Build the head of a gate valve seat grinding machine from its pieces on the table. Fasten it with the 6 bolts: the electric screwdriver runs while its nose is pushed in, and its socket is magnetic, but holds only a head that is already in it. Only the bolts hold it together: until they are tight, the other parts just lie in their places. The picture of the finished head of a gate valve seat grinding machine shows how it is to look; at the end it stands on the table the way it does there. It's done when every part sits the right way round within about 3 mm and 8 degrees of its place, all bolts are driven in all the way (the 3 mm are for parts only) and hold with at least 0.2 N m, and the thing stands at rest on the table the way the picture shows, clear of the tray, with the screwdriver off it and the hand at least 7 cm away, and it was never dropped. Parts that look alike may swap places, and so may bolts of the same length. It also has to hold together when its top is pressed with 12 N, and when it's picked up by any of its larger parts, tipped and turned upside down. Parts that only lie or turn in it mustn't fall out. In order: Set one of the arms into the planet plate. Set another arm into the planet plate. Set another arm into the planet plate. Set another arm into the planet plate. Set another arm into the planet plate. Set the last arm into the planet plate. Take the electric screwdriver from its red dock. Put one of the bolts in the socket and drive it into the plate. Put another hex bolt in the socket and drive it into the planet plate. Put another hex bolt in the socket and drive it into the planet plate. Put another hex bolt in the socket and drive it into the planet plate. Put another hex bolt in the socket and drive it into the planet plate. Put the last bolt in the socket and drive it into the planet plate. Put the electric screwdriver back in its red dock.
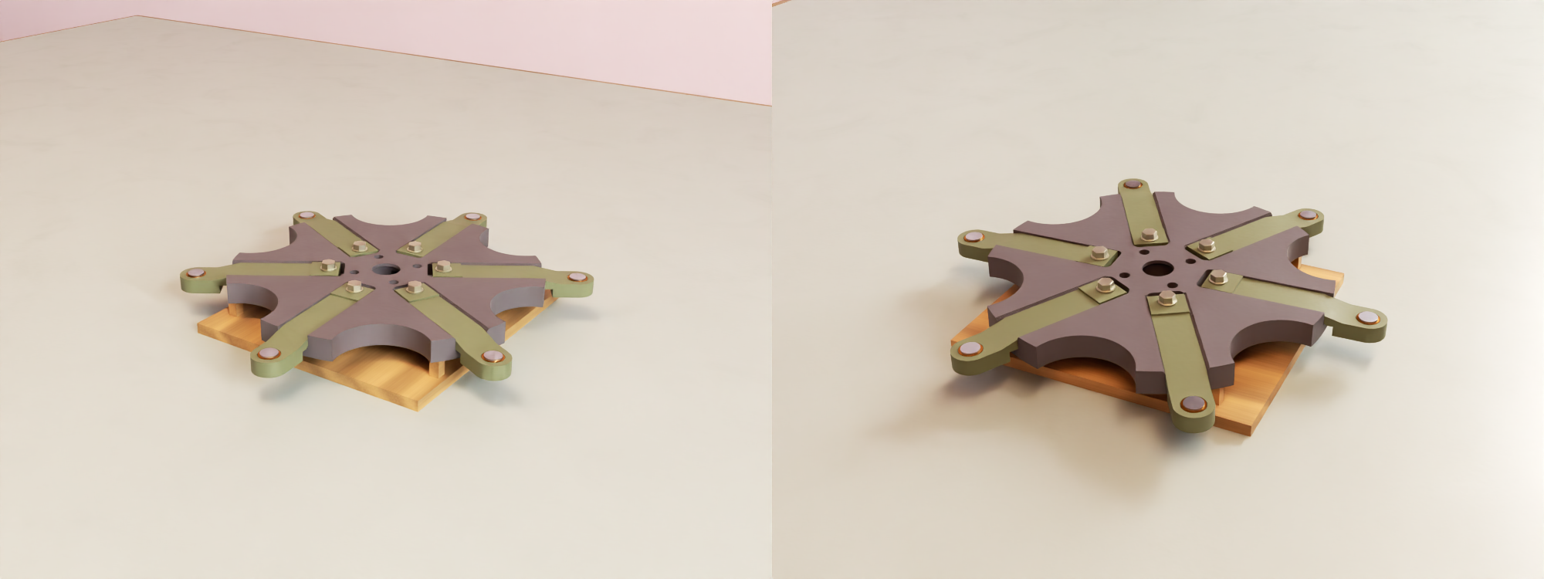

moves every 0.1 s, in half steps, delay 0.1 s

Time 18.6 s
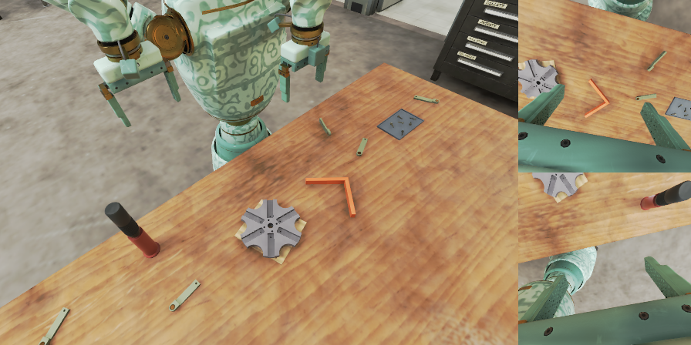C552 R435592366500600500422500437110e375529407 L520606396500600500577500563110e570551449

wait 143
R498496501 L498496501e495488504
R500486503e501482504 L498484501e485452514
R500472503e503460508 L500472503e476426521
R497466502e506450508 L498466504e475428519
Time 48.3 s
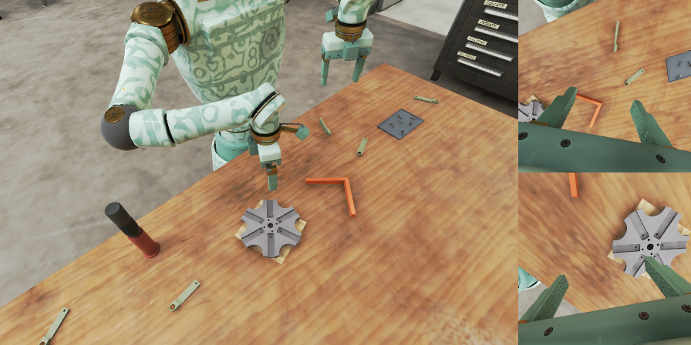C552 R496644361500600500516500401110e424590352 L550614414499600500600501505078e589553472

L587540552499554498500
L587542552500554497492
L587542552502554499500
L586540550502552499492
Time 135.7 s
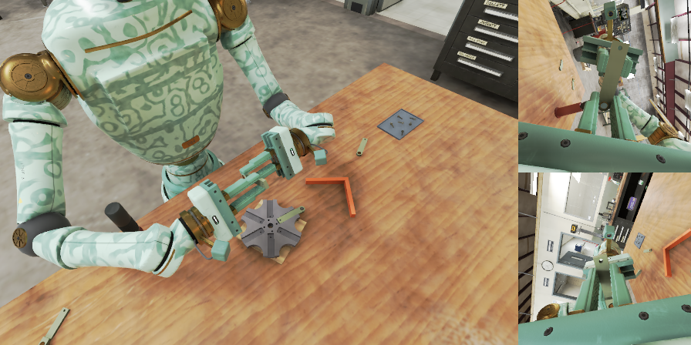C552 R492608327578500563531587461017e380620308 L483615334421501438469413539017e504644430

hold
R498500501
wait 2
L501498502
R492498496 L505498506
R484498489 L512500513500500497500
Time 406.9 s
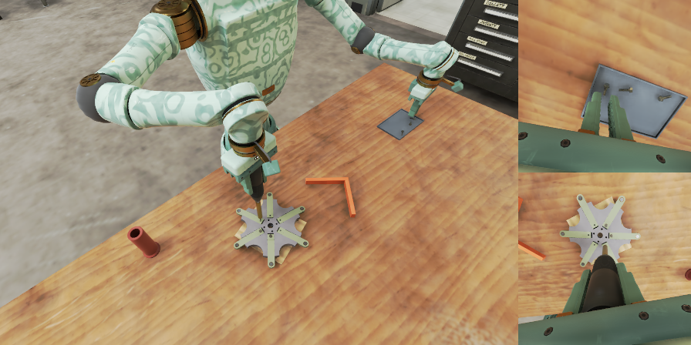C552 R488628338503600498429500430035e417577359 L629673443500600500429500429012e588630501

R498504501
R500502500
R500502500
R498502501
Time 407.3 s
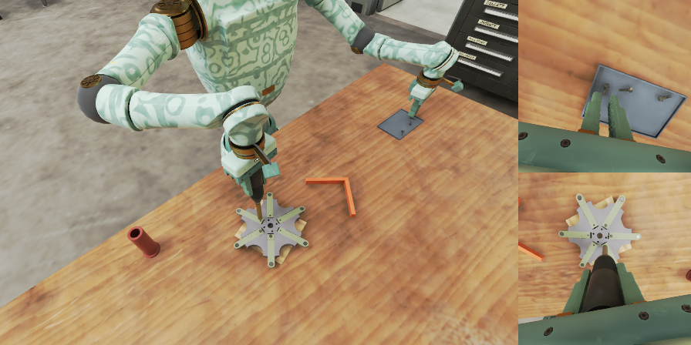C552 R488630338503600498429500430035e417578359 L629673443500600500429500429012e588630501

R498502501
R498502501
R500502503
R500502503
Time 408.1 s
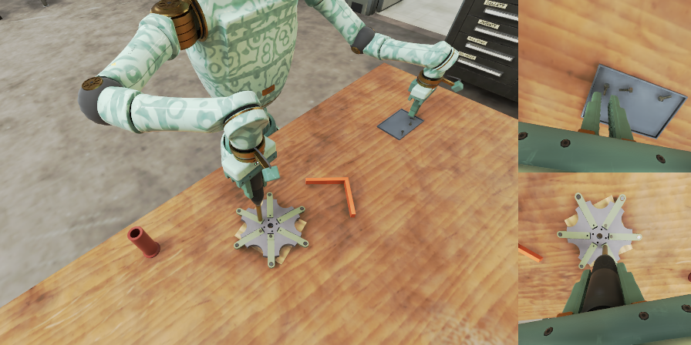C552 R488632338503600498429501430035e417579359 L629673443500600500429500429012e588630501

R498496501
hold
hold
hold
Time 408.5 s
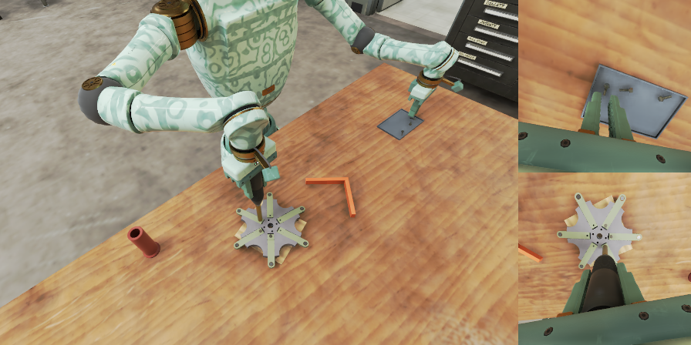C552 R488632338503600498429501430035e417579359 L629673443499600500429500429012e588630501

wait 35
R500498500 L498500501
R500502500 L498504501
R498506501 L500508500
R498510501 L500508500500498500500
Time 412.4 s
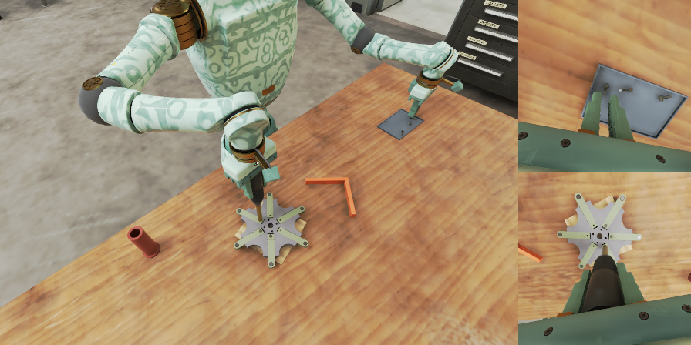C552 R488632338503600498429501430035e417579359 L629674443500600500429500429012e588630501

R498510501 L500508500
R498510501 L500510500
R498510501 L500510500
L500508503
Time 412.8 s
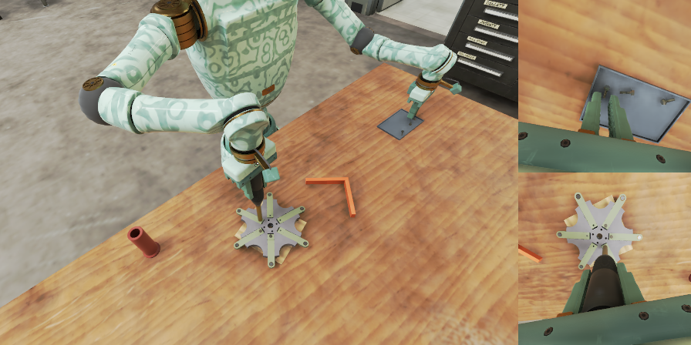C552 R488633338503600497429500430035e417579359 L629676443499600500430500429012e588631501

L498508501
R500508500 L500508500
L500508500
R498510501
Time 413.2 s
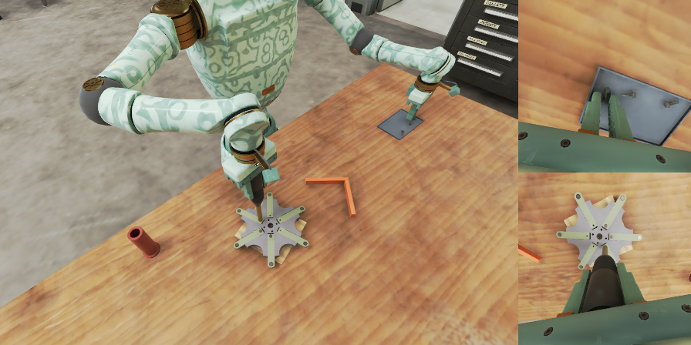C552 R488634338503600498429500430035e417579359 L629678443499600500430500429012e587631501

R498508501500500500500 L500502500
R498508501
hold
R498510501 L500502500500500500496
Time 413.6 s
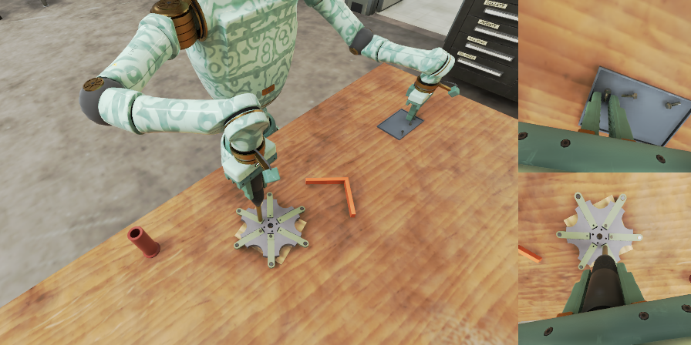C552 R488634338503600497429500430035e417579359 L629678443500600500430500429012e587631501

hold
hold
L499502498500500500494
hold
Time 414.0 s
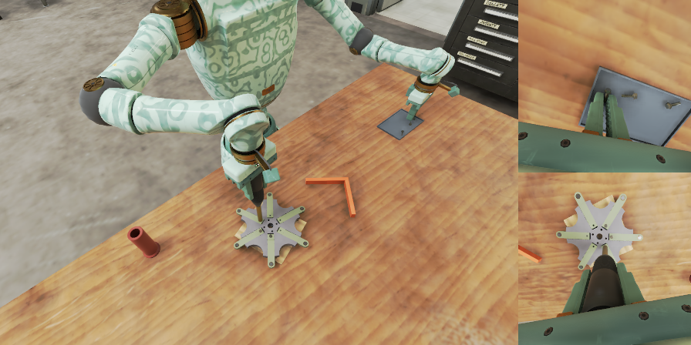C552 R488634338503600497429500430035e417580359 L629678443500600500430500429006e587631501

hold
hold
hold
R498510501
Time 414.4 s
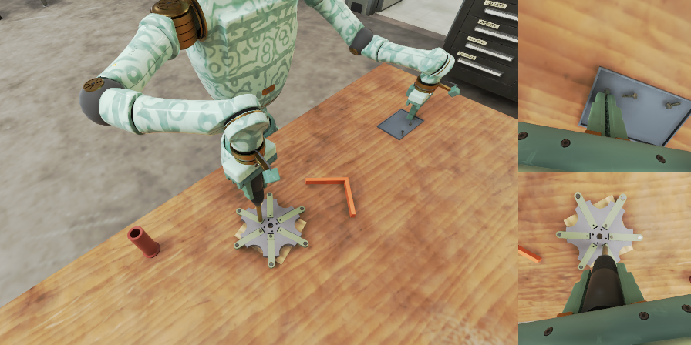C552 R488634338503600497429500430035e417580359 L629678443500600500430500429003e587631501

hold
hold
R499508498
hold
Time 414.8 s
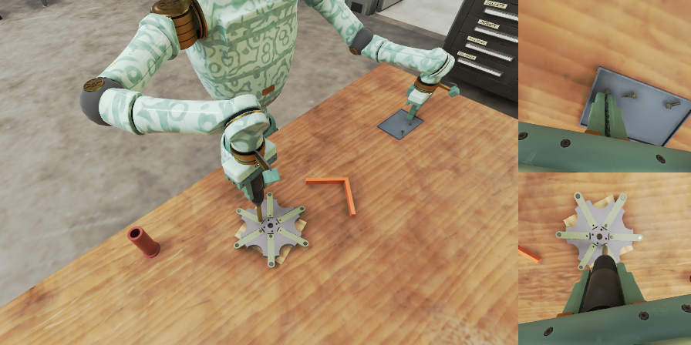C552 R488634338503600497429500430035e417580359 L629678443500600500430500429003e587631501

hold
R498510501
hold
hold
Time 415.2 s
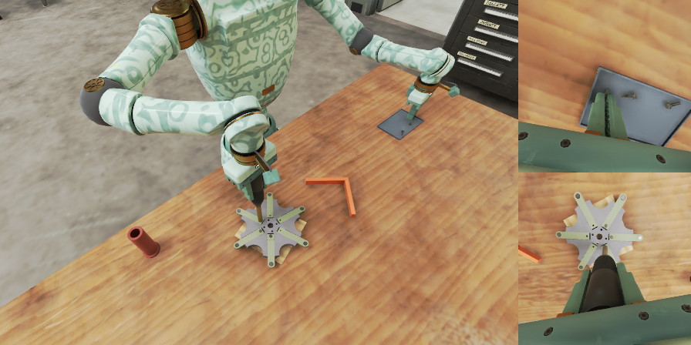C552 R488635338503600498429501430035e417580359 L629678443500600500430500429003e587631501

hold
hold
hold
hold
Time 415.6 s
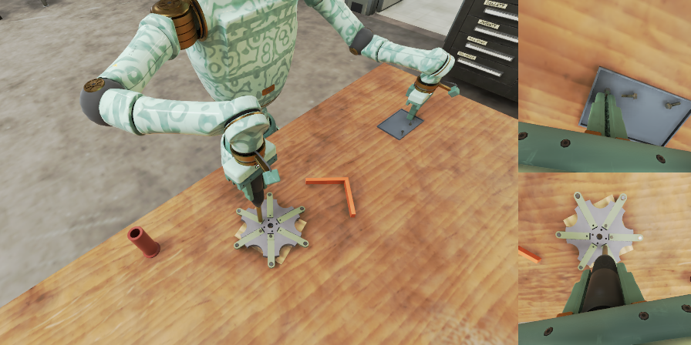C552 R488635338503600498429500430035e417580359 L629678443500600500430500429003e587631501

hold
R498510501
hold
hold
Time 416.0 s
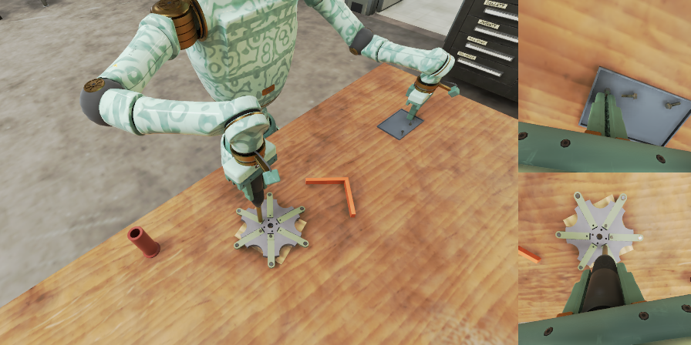C552 R488635338503600497430500429035e417580359 L629678443500600500430500429003e587631501

hold
hold
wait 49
R497504500 L500496500
R499500498 L499486498
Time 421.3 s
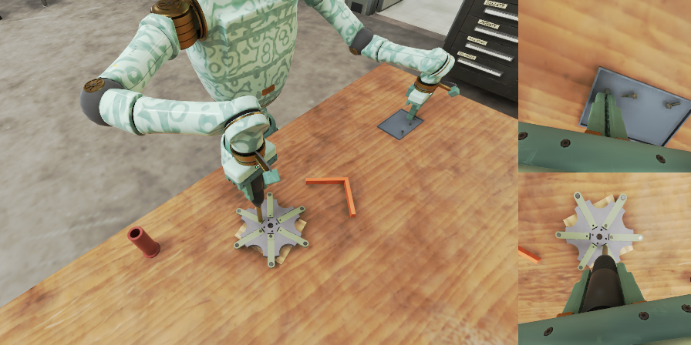C552 R488635338503600497429500430035e417580359 L629678443500600500430500429003e587631501

R498494501 L495470496498500501500
R498492501 L486458491496502501500
R500484503 L470452480490506500500
R504466505 L450452467483510500500
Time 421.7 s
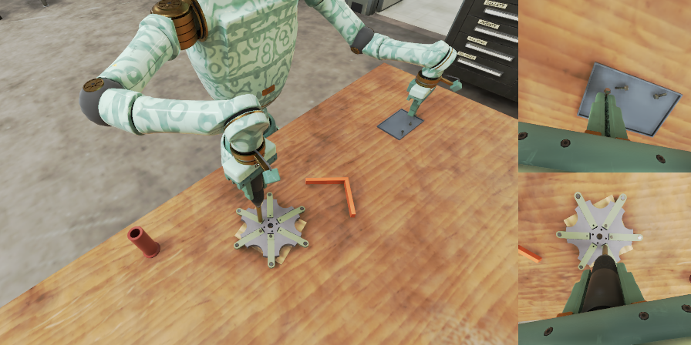C552 R488634338503600498429501430035e417580359 L627671441500600497429498430003e588630502

R515452514 L435458457477514500500e482518506
R531444521 L423466448473516501500
R547438532 L416472443470518500500
R559432541 L415472441468518497500e460532497
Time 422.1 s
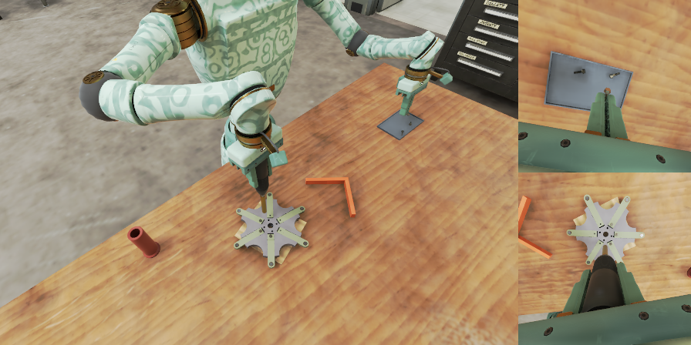C552 R493624341503600498429500430035e420576358 L613663431500598480422487439003e585634504

R567430545 L414474440468518497500
R568430546 L414476440469516496500e450534490
R568434546 L414478440468516494500
R565436543500500500500 L414478442467516493500e443534491
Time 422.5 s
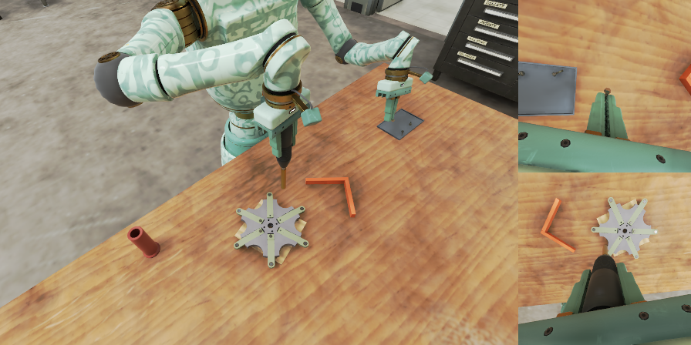C552 R507609351502600498429500430035e433566356 L594657418499591458414477454003e576640502

R553450537 L414478442468516491500
R539468528 L415478441467516490500e442526489
R523486517 L412478441467514490500
R512498509 L411480442467514490500e441522495
